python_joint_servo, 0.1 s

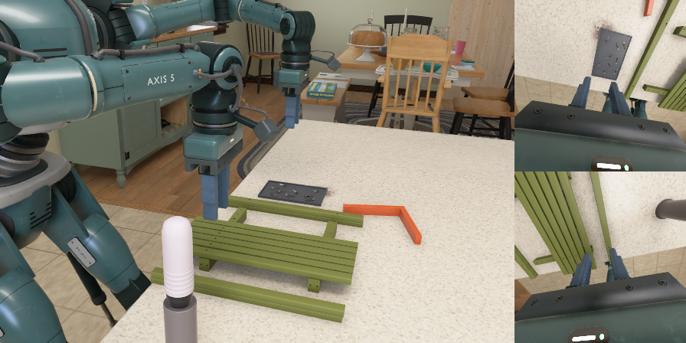R joints 90 36 -89 103 90 -91 66, 449 -124 145, 0 0 -100, 2 -100 0, 33. L joints 113 58 -115 101 101 -83 41, 459 306 171, 0 0 -100, 2 -100 0, 34. Torso joints 336. Base. Camera 698 -715 452, -28 89 -36, 95 31 2
right.servo_j([1.563, 0.622, -1.558, 1.792, 1.569, -1.580, 1.154])
right.gripper.move(0.033)
left.servo_j([1.967, 1.012, -2.000, 1.769, 1.757, -1.447, 0.721])
left.gripper.move(0.034)
torso.move(0.336)
base.move(0.000, 0.000, 0.000)

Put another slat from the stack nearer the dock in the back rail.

right.servo_j([1.525, 0.633, -1.576, 1.796, 1.530, -1.547, 1.147])
right.gripper.move(0.030)
